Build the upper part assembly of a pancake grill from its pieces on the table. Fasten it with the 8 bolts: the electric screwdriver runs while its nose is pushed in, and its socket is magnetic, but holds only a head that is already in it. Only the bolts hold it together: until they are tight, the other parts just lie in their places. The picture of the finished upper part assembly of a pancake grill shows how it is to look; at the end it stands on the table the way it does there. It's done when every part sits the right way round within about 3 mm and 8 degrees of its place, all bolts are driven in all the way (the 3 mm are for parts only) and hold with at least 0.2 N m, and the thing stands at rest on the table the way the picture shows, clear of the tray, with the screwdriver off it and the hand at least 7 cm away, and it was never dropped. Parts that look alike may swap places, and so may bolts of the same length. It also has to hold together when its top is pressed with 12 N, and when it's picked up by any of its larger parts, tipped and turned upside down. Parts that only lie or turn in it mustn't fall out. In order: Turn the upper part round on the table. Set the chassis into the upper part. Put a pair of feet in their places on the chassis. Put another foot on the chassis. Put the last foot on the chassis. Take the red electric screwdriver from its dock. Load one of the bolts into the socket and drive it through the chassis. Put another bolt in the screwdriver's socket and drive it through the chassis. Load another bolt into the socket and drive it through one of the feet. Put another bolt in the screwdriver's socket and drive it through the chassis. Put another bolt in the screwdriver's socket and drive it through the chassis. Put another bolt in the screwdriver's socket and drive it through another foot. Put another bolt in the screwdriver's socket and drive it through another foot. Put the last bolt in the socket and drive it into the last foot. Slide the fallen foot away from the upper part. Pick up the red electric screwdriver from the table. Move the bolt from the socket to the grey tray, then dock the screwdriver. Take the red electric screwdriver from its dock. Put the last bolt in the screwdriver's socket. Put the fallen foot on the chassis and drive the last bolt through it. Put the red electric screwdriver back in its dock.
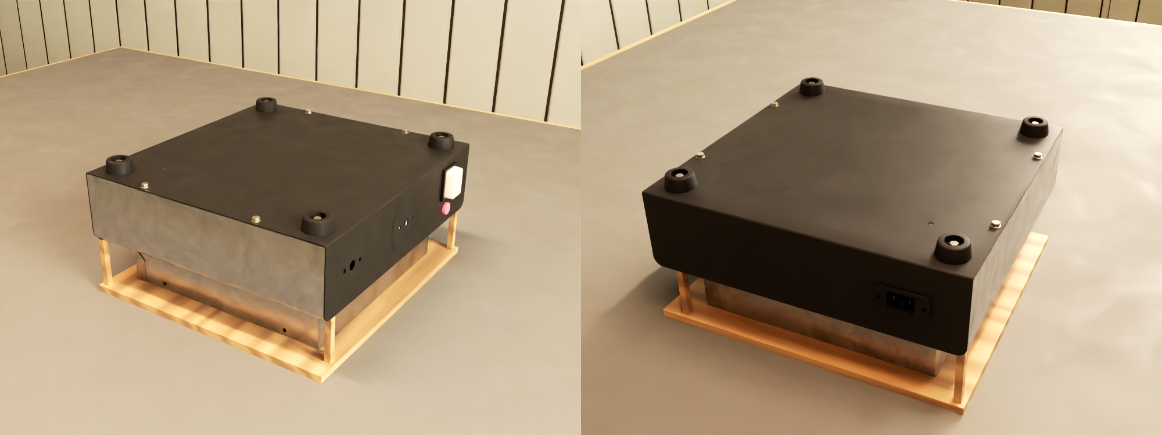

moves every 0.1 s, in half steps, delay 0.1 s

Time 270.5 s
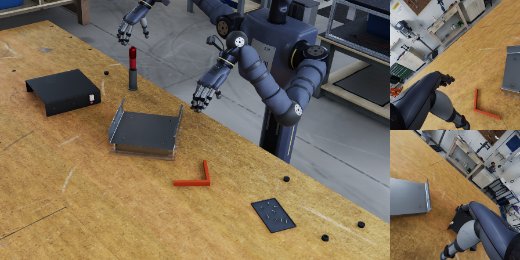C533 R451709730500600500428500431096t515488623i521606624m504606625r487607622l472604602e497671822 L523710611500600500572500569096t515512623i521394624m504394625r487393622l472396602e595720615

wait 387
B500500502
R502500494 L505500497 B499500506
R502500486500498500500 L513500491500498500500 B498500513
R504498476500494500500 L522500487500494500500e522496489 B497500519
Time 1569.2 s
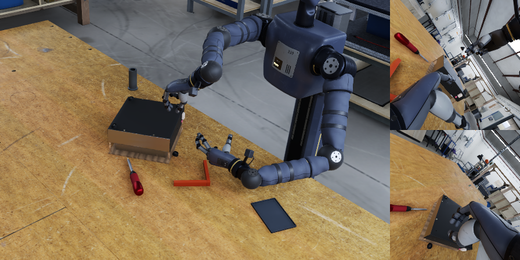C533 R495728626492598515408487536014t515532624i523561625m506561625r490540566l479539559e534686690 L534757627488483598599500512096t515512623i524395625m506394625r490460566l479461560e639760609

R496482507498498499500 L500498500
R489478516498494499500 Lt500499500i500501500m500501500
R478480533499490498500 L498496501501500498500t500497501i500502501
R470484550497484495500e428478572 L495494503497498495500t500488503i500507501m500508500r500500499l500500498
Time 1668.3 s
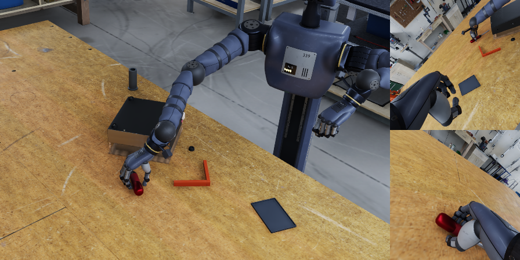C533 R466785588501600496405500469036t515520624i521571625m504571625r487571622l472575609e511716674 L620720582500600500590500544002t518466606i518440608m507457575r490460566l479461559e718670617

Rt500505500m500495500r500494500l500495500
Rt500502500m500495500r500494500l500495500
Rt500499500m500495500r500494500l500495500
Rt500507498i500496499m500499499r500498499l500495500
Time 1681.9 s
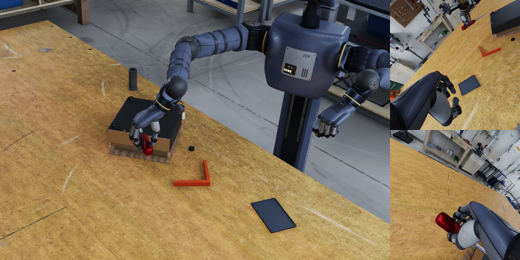C533 R474740586501600495405500469024t516527624i522567625m504564625r487564622l472563609e504693678 L620720582500600500590500544002t518466606i518440608m507457575r490460566l479461559e718671617

R500494500
hold
hold
hold
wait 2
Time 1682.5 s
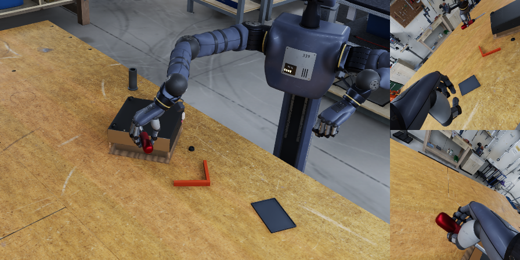C533 R474738587501600495405500469023t516527624i522567625m504564625r487564622l472563609e505693678 L620720582500600500590500544002t518466606i518440608m507457575r490460566l479461559e718671617

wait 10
Ri498479492
Rr501493498
hold
hold
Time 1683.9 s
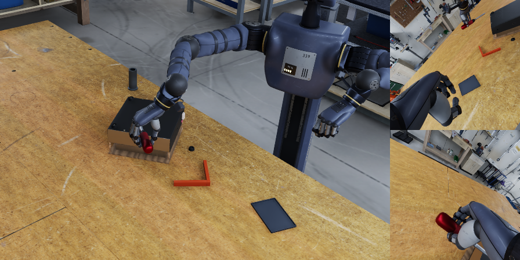C533 R474739587501600495405500469023t516527624i521566625m504564625r487564622l472563609e505693678 L620720582500600500590500544002t518466606i518440608m507457575r490460566l479461559e718671617

Rm500490496
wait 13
Rt501533487
hold
hold
hold
hold
hold
hold
hold
hold
hold
hold
hold
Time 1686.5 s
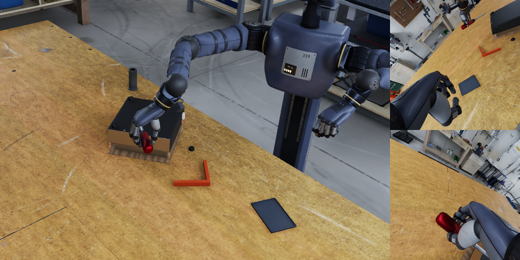C533 R474739587501600495405500469023t516527624i521566625m504564625r488563622l472563609e505693678 L620720582500600500590500544002t518466606i518440608m507457575r490460566l479461559e718671617

Rt500533487
hold
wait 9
R508494500498498499500
R516490500497496497500 L500500500501500502500
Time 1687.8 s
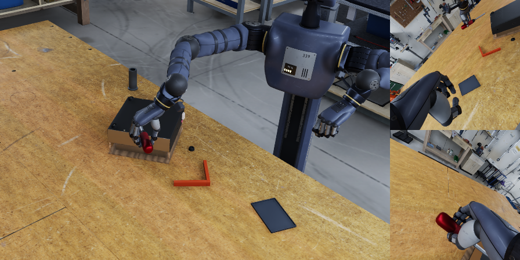C533 R474739587501600495405500469023t515527624i521566625m504564625r488563622l472563609e505693678 L620720582500600500590500544002t518466606i518440608m507457575r490460566l479461559e718671617

R529482500493494494500 L496504499504496507500
R540474497491492489500 L494508498507494512500
R554466494487490486500 L493512496510490517500
R562462494486488484500 L491516493515488523500
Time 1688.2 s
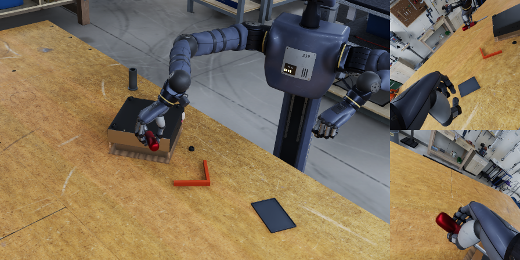C533 R480736586506599491406503465023t515527624i521566625m504564625r488563622l472563609e502692681 L619721582495600503589503546002t518466606i518440608m507457575r490460566l479461559e719672617

R568462494484486483500 L488518492517486528500
R568462494484486481500 L487520494517486528500
R568462494484488481500e491494516 L487524494517484528500
R564462495484488481500 L487526494517484530500
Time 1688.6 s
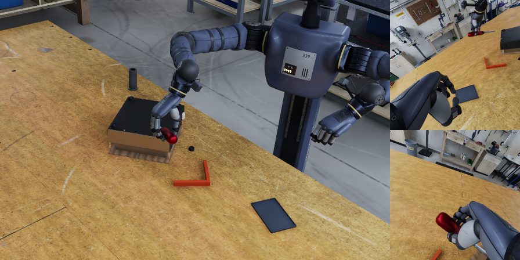C533 R494728584520596480411509456023t515527624i521566625m504564625r488563622l472563609e500692685 L615725581476596513582513555002t518466606i518440608m507457575r490460566l479461559e721678617

R566460493484486483500 L487524494519484530500e510524503
R568458494484486483500 L487522494519486530500
R569460492484488483500 L485524494517486530500
R569462492484488481500i500480493 L485524496517484528500
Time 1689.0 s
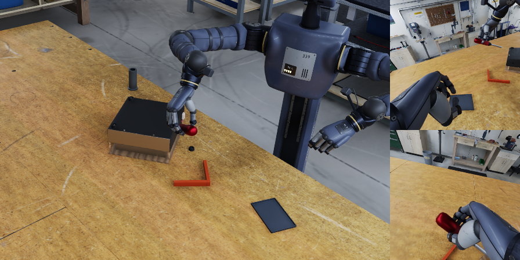C533 R509720582534590472417514446023t515527624i521566625m504564625r488564622l472563609e498691687 L611730580454586522572521566002t518466606i518440608m507457575r490460566l479461559e724684617

R567466491484486481500e496502505 L485524496517484528500
R564470495482486481500 L485524496519484530500e501532496
R559478496482486483500e495514509 L485524496517484530500
R557492497482486481500r500493497 L487526496517484528500
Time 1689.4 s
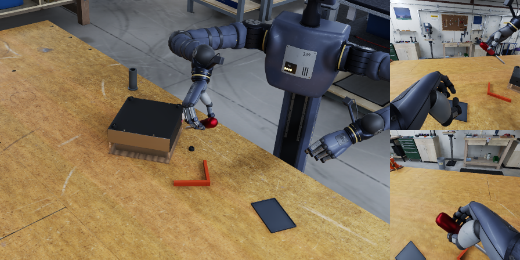C533 R524712580549580465425518436023t515527624i521566625m504564625r488564622l472563609e498692688 L607734579435571526558526577002t518466606i518440608m507457575r490460566l479461559e724689616

R552490493481486480500t502533487 L485520496517486528500
R547500496482486483500 L486524498515486527500
R545500496484486483500 L487524496516486525500
R544502498484486483500 L485522496516488525500
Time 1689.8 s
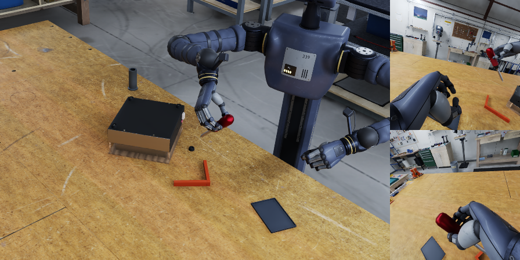C533 R536711579563567461435518426023t514527624i521566625m504564625r487564622l472563609e497698690 L603739578419553526544526586002t518466606i518440608m507457575r490460566l479461559e724702616

R544502498482486481500 L484524498516486525500
R547502496482486481500e501528504 L484524498517486528500e489596524
R549502495482486481500 L482522497517484530500
R554502494481484480500 L485528496519484530500e479612540
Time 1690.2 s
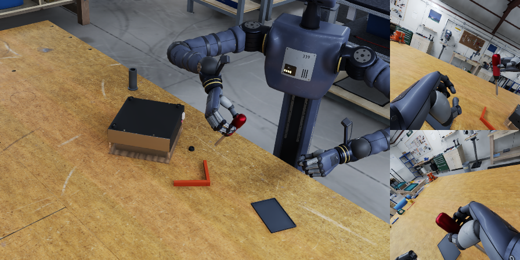C533 R547711578575553461445517418023t514527624i521566625m504564625r487564622l472563609e497705690 L599742577409534523531522592002t518466606i518440608m507457575r490460566l479461559e723720619

R554502494481484480500t503533487r501494498 L482526497519484530500
R554500494481486480500 L482528497519484530500e462612554
R553500496481486480500 L482526497517484530500
R553502496481484480500 L482528497517484528500e438616581
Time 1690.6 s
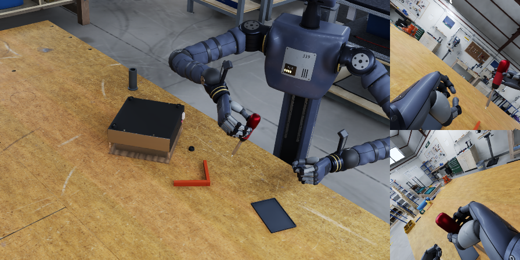C533 R559711576586536464457512410023t515527624i521566625m504564625r487564622l472563609e499713689 L595747575402511515516515598002t518466606i518440608m507457575r490460566l479461559e717743628

R552504493481484480500 L482524497517486528500
R552504492481486480500 L484520498516486525500
R550504491482486481500 L490518499513488520500
R546502492484486481500 L494510500507492512500
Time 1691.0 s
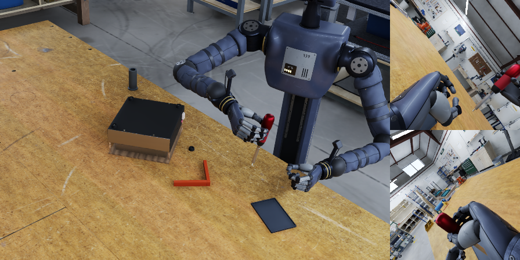C533 R570711575594518470469504405023t515527624i522566625m504564625r487564622l472563609e504723685 L591752574401490504504504600002t518466606i518440608m507457575r490460566l479461559e701767647

R537502494486490484500 L496508501504496507500
R528502497491494489500
R517502498493496494500
hold
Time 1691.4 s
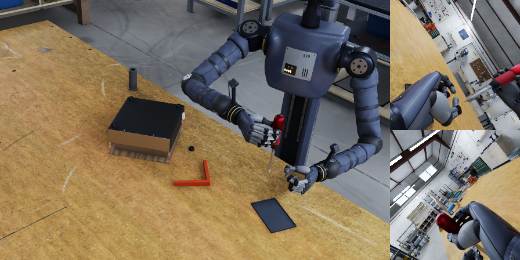C533 R579711574597504477477497403023t515527624i522566625m504564625r487564622l472563609e513734682 L590754574401483500500500600002t518466606i518440608m507457575r490460566l479461559e692773655

R502498501t504533487 L499500502
hold
hold
hold
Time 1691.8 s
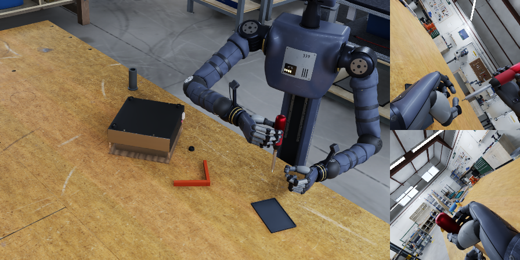C533 R580711574597503478478496403023t515527624i522566625m504563625r488563621l472563609e514736681 L590754574401483500500500600002t518466606i518440608m507457575r490460566l479461559e692773656

hold
hold
hold
hold
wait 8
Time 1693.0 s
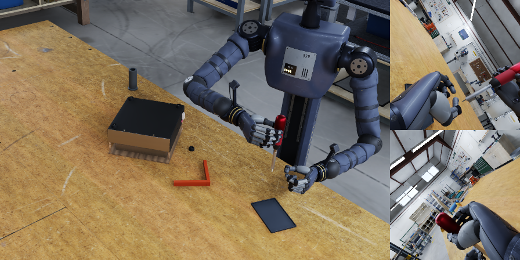C533 R580711574597503478478496403023t515527624i522566625m504563625r488563621l472563609e514736681 L590754574401483500500500600002t518466606i518440608m507457575r490460566l479461559e692773655

hold
hold
hold
hold
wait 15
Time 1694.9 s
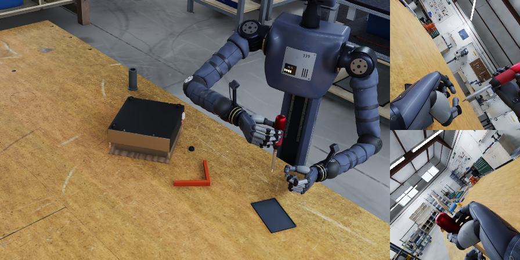C533 R580711574597503478478496403023t515527624i522566625m504563625r488563621l472563609e514736681 L590754574401483500500500600002t518466606i518440608m507457575r490460566l479461559e692773655

hold
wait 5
Ri499480492
hold
hold
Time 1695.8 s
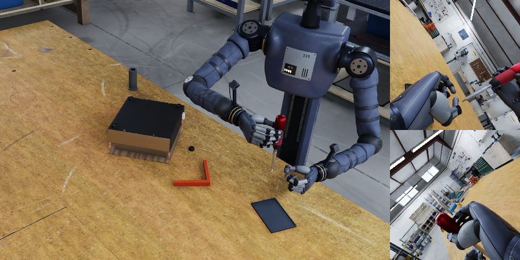C533 R580711574597503478478496403023t515527624i522566625m504563625r488563621l472563609e514736681 L590754574401483500500500600002t518466606i518440608m507457575r490460566l479461559e692773655

hold
hold
hold
hold
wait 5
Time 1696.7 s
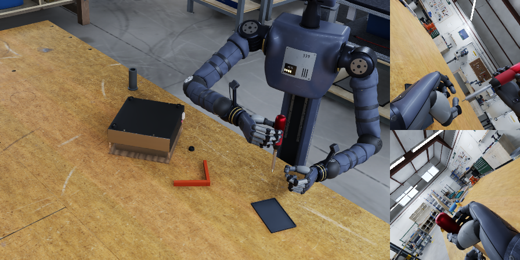C533 R580711574597503478478496403023t515527624i522566624m504563625r488563621l472563609e514736681 L590754574401483500500500600002t518466606i518440608m507457575r490460566l479461559e692773655

hold
hold
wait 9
L498498501
L491498502
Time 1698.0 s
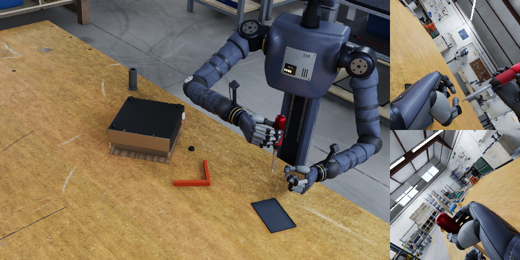C533 R580711574597503478478496403023t515527624i522566624m504563625r488563621l472563609e514736681 L590754574401483500500500600002t518466606i518440608m507457575r490460566l479461559e692773655

L487498501502500501500
L481496501
L479494502501500498500e536462435
L483496502501500498500
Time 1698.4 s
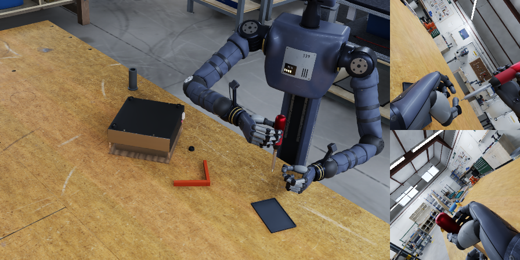C533 R580711574597503478478496403023t515527624i522566624m504563625r488563621l472563609e514736681 L587753574401483500500499600002t518466606i518440608m507457575r490460566l479461559e693771652

L487498501
L487500503502500499500
L489498501
hold
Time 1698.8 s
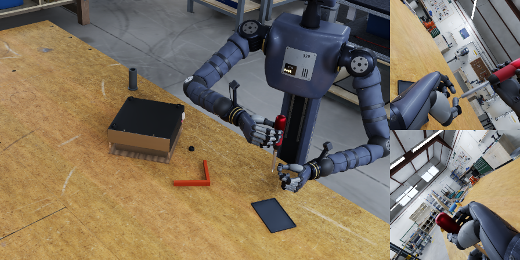C533 R580711574597503478478496403023t515527624i522566624m504563625r488563621l472563609e514736681 L584753575401484500500498600002t518466606i518440608m507457575r490460566l479461559e697766642

hold
hold
hold
hold
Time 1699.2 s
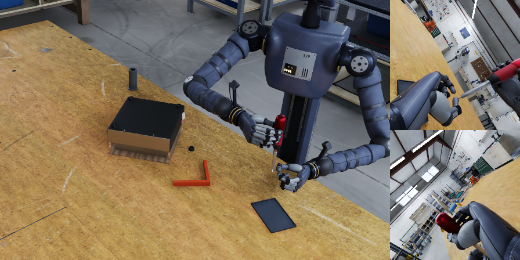C533 R580711574597503478478496403023t515527624i522566624m504563625r488563621l472563609e514736681 L583753574401484499500498600002t518466606i518440608m507457575r490460566l479461559e698765641

hold
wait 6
Rt504534487
hold
hold
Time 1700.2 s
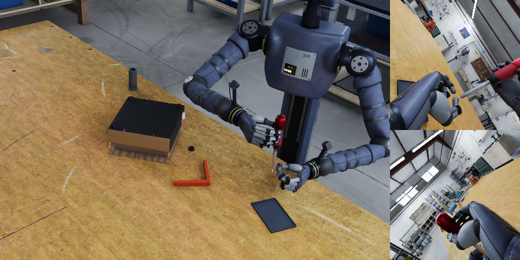C533 R580711574597503478478496403023t516527624i522566624m504563625r488563621l472563609e514736681 L583753574401484499500498600002t518466606i518440608m507457575r490460566l479461559e698765640

hold
Rr500496499
hold
hold
Rt503534487r500495498
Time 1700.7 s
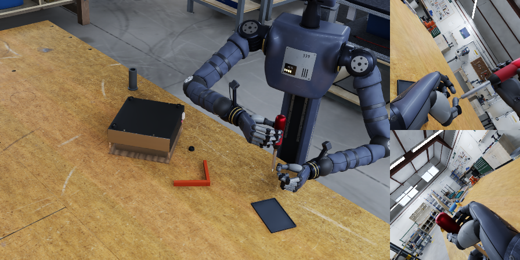C533 R580711574597503478478496403023t516527624i522566624m504563625r487563621l472563609e514736681 L583753574401484499500498600002t518466606i518440608m507457575r490460566l479461559e698765641

hold
hold
Rr501496499
Rm501492497
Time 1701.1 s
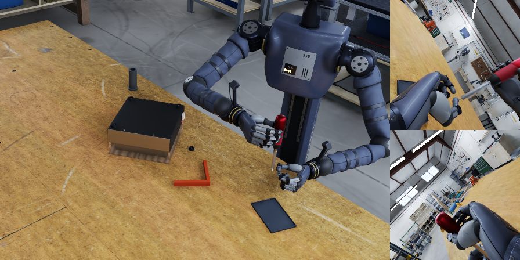C533 R580711574597503478478496403023t516526624i522566624m504563624r487562621l472563609e514736681 L583753574401484499500498600002t518466606i518440608m507457575r490460566l479461559e698765641

hold
hold
Rr500495498
hold
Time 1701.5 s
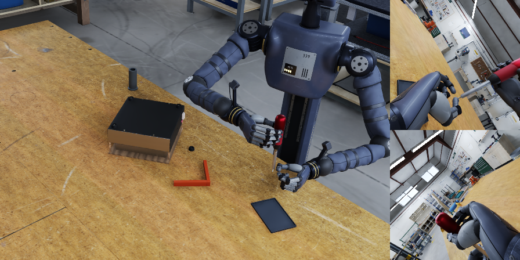C533 R580711574597503478478496403023t516526624i522566624m505563625r488563622l472563609e514736681 L583753574401484499500498600002t518466606i518440608m507457575r490460566l479461559e698765641

hold
hold
Rt503534486
hold
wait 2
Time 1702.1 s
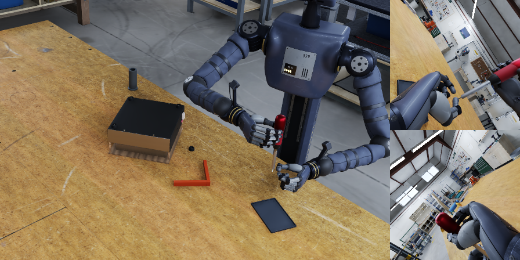C533 R580711574597503478478496403023t516526624i522566624m505563625r487562621l472563609e514736681 L583753574401484499500498600002t518466606i518440608m507457575r490460566l479461559e698765641

hold
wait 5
L498500501
hold
L495500503
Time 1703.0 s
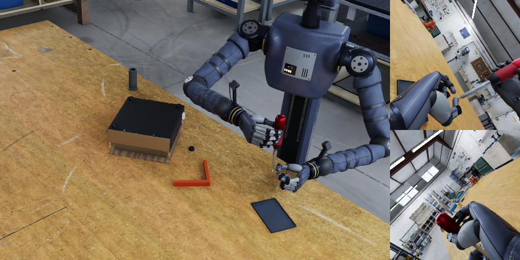C533 R580711574597503478478496403023t516527624i522566624m505563625r487563621l472563609e514736681 L583753574401484500500498600002t518466606i518440608m507457575r490460566l479461559e697765640

L491500502
L489498501
L487496501
L487498501
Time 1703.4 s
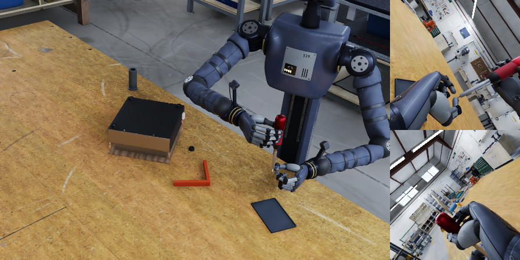C533 R580711574597503478478496403023t516527624i522566624m505563625r487563621l472563609e514736681 L581753575401484500500498600002t518466606i518440608m507457575r490460566l479461559e696765640

L489498501
L491498502
hold
L498498501
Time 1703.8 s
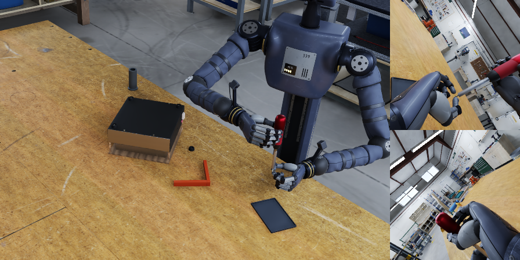C533 R580711574597503478478496403023t516527624i522566624m505563625r487563621l472563609e514736681 L579752575401484500500498600002t518466606i518440608m507457575r490460566l479461559e695764638

Rt502534486
hold
hold
hold
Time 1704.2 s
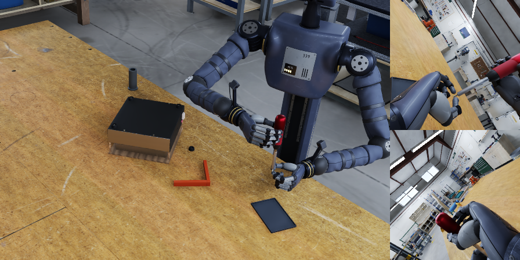C533 R580711574597503478478496403023t515527624i521566624m505563625r487563621l472563609e514736681 L579752575401484499500498600002t518466606i518440608m507457575r490460566l479461559e695764638

hold
hold
hold
Rt503534486
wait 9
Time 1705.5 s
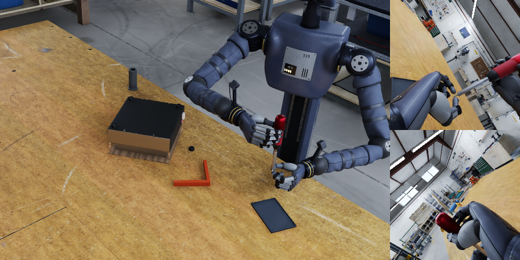C533 R580711574597503478478496403023t515527624i521566624m505563625r487563621l472563609e514736681 L579752575401484499500498600002t518466606i518440608m507457575r490460566l479461559e695764638

hold
hold
hold
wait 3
Rr501495499
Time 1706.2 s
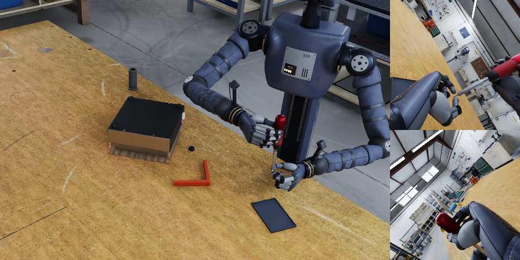C533 R580711574597503478478496403023t515527624i521566624m505563625r487563621l472563609e514736681 L579752575401484499500498600002t518466606i518440608m507457575r490460566l479461559e695764638

hold
hold
Rr501494498
hold
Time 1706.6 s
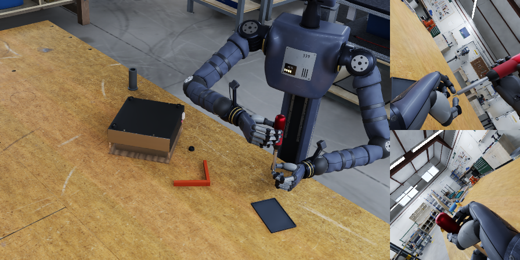C533 R580711574597503478478496403023t515527624i522566624m505563625r488563622l472563609e514736681 L579752575401484499500498600002t518466606i518440608m507457575r490460566l479461559e695764638

hold
Rt504534486
hold
hold
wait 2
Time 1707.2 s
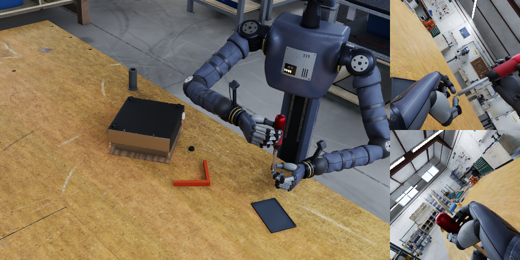C533 R580711574597503478478496403023t516527624i522566624m505563625r488563622l472563609e514736681 L579752575401484499500498600002t518466606i518440608m507457575r490460566l479461559e695764638

hold
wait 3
L500500500
L501500498
hold
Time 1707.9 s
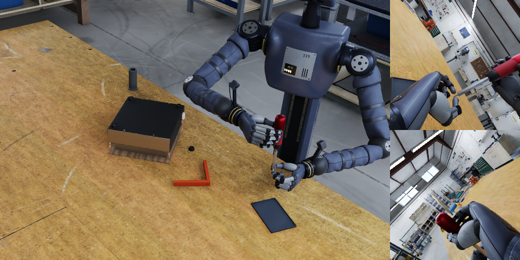C533 R580711574597503478478496403023t516527624i522566624m505563625r488563622l472563609e514736681 L579752575401484500500498600002t518466606i518440608m507457575r490460566l479461559e695764638

L500500500
Lt500496500i501504500
Lt500495500i501505500
Li501505500
Li500505500
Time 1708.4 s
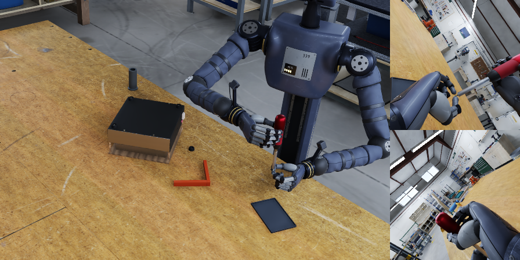C533 R580711574597503478478496403023t516527624i522566624m505563625r488563622l472563609e514736681 L579752574401484499500498600000t518463606i519443608m507457575r490460566l479461559e695764638

Ri499481493 Li500504500
Lt500501498i500503498m500500499
Lt501497496i501505495m500500497r500500497l500500498
Lt501493495i502507494
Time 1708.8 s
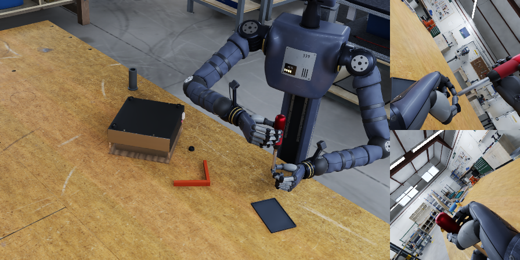C533 R580711574597503478478496403023t516527624i522566624m505563625r488563622l472563609e514736681 L579752574401484499500498600000t518462606i519447608m507457574r490460566l479461559e695764638

Li501506496m500500497r500500497l501500497
Lt501493497i501506497m500500497r500500497
Lm500500497l501499497
Lt501493497i501507497m500500497r500500497
